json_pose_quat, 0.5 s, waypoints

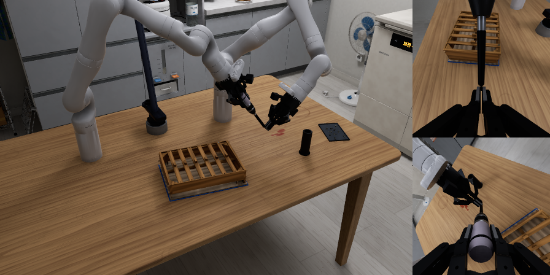R 406 213 292, 7 57 -82, 59 -68 -43, 31. L 422 340 150, -8 -69 -72, -99 12 0, 2. Camera 1466 -515 955, -74 39 -55, 48 88 -1
{"right": {"position": [0.406, 0.213, 0.292], "rotation": [0.275, -0.909, -0.288, -0.125], "gripper": 0.031}, "left": {"position": [0.422, 0.340, 0.150], "rotation": [0.281, 0.617, -0.692, 0.249], "gripper": 0.002}}

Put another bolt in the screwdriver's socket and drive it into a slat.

{"right": {"position": [0.406, 0.214, 0.291], "rotation": [0.291, -0.948, -0.108, -0.073], "gripper": 0.021}, "left": {"position": [0.421, 0.339, 0.151], "rotation": [0.282, 0.616, -0.692, 0.250], "gripper": 0.000}}
